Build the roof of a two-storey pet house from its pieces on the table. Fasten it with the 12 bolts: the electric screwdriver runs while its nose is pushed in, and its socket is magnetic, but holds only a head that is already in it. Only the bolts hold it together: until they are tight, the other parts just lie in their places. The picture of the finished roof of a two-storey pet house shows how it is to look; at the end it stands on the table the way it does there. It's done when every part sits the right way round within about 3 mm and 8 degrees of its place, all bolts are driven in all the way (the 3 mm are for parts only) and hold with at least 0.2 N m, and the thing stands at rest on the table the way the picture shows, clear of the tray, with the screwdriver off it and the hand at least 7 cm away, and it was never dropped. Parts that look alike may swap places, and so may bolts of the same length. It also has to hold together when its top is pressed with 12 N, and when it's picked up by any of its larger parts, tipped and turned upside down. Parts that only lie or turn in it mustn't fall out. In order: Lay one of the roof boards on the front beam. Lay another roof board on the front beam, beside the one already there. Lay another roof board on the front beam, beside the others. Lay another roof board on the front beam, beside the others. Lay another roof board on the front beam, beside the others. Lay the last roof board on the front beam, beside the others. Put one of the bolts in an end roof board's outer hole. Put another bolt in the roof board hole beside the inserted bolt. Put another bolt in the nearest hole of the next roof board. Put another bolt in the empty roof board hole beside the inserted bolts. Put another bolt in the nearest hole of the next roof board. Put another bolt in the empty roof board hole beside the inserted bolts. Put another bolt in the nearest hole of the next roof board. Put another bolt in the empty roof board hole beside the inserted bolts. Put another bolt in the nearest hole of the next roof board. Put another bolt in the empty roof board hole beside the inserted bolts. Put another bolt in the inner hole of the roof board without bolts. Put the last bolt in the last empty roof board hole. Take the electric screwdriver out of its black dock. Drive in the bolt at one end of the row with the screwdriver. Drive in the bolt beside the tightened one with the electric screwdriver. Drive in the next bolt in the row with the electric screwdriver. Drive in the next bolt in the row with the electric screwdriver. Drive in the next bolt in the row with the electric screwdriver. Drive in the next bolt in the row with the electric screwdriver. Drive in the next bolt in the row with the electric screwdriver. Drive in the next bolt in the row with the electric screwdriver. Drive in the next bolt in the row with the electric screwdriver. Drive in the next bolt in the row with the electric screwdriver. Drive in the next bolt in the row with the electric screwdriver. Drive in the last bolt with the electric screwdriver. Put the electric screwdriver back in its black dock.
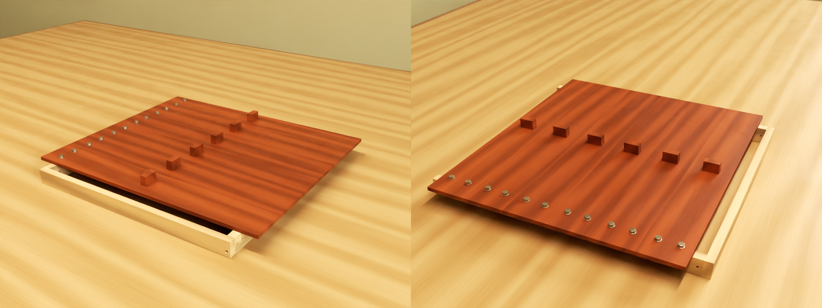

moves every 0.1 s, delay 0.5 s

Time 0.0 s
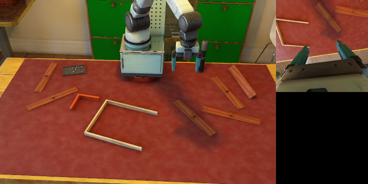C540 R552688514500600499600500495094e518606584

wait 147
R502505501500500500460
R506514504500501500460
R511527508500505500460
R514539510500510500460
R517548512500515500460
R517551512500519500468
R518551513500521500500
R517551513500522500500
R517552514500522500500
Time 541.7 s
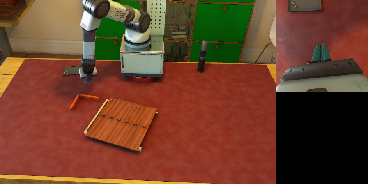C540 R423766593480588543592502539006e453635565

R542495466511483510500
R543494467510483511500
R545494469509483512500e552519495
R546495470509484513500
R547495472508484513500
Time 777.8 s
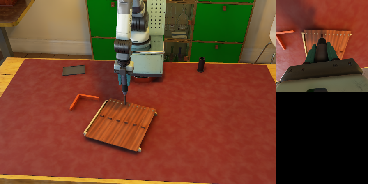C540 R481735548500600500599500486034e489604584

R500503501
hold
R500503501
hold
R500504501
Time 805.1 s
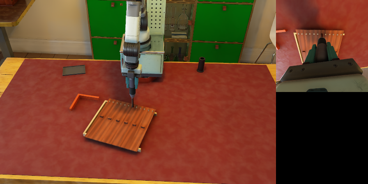C540 R491736543499600500599501486034e497605581

R502502500500500502500
R506499499501500505500
R512498498502500509500
R517500497502500513500
R519502496502500514500
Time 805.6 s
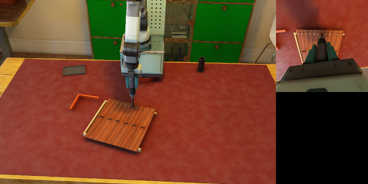C540 R491736543499600500599501486034e497605581

R520502496502500514500
R519503496501500513500
R517503497501500512500
R514502497501500510500
R510501499501499506500
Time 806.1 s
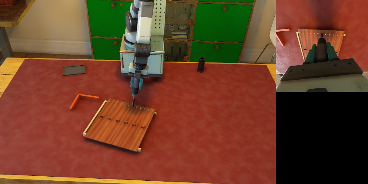C540 R496736542486599502598514486034e511607581

R504497500500499502500
R498492501499500498500
R493489501499500493500
R490488502499500489500
R489490501498500486500
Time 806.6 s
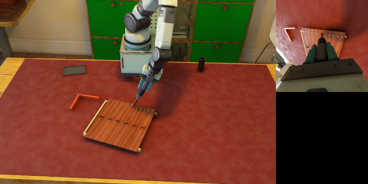C540 R505738541462592505592538487034e533614580

R488492501498500484500
R488495500498500484500
R489497500498500486500
R490498500498500489500
R493499500499500493500
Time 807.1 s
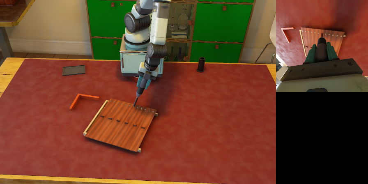C540 R503734541473596503595527487034e526609582

R496499500
R498499500500500499500
hold
hold
hold
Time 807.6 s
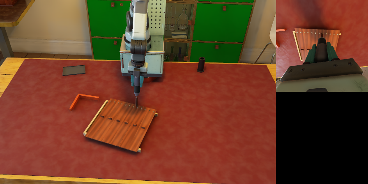C540 R497732541498600500599502486034e504604584

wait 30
R502500500
R504500499
R504501499
R502502500
R501503501
R500503501
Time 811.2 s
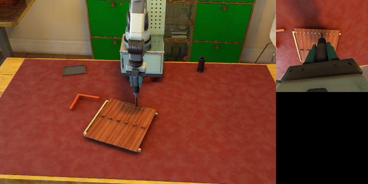C540 R496732541499600500599501486034e502604584

R500503500
R500504500
R499504500
R499504500
R499504500
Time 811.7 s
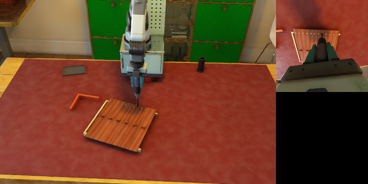C540 R497734541499600500599501486034e502605582

R499504501
R500503501
hold
R500503501
hold
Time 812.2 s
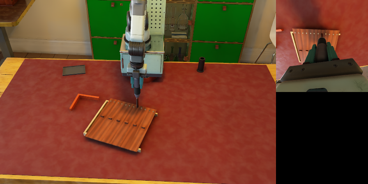C540 R497734541500600499599500486034e502605582

hold
hold
R500503501
hold
hold
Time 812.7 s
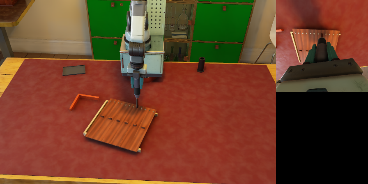C540 R497735541499600499599500486034e502605581

R499503501
hold
hold
R500504501
hold
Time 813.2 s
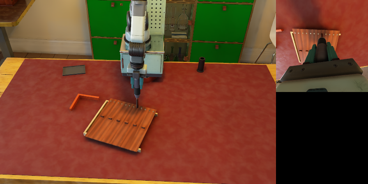C540 R497735541499600499599501486034e502605581

hold
hold
hold
hold
hold
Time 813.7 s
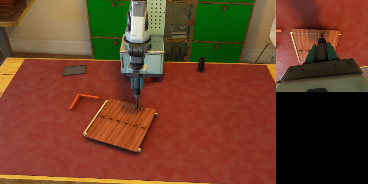C540 R497736541499600499599500486034e502606581

R499504500
hold
R500504501
hold
hold
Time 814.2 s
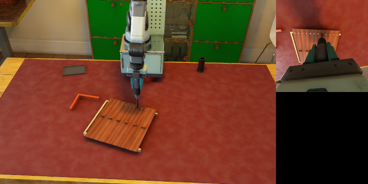C540 R497736541499600499599500486034e502606581

hold
hold
hold
hold
hold
